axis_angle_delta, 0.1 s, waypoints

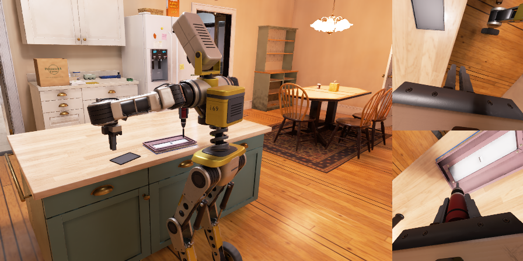R 435 -273 172, 0 0 -100, 50 86 0, 35. L 361 325 140, 0 0 -100, -100 9 0, 9. Base. Camera -730 1027 620, 60 -74 -30, -77 -63 2

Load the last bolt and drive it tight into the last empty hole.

right position: 0.0 0.0 -0.3; rotation: 0.44 -0.65 -0.62 0.4; gripper: 0.0
left position: 0.0 0.0 0.0; gripper: 1.0
base: 0.0 0.0 0.0
